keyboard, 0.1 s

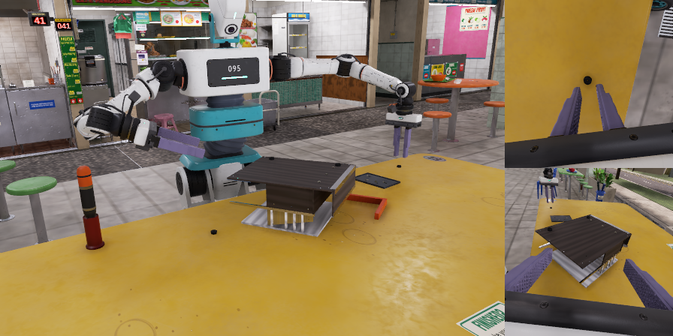R -162 262 1088, 91 36 21, 22 0 -98, 128. L 593 445 1609, 0 100 0, -71 0 71, 27. Base. Camera 500, -1 29 96, 100 4 0

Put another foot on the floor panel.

L> f2 w1
